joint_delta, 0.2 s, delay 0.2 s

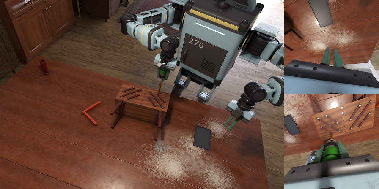R joints 93 29 -81 113 -92 98 64, 374 -88 299, -1 -1 -100, 35 -94 0, 37. L joints 104 74 -104 126 -109 67 -133, 406 329 252, 34 -5 -94, 17 98 1, 12. Torso joints 512. Base. Camera 1143 270 1019, -59 -36 -73, -60 79 9

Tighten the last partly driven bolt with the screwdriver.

R498501498502497498501463 L500500500500499500500500 B500500500
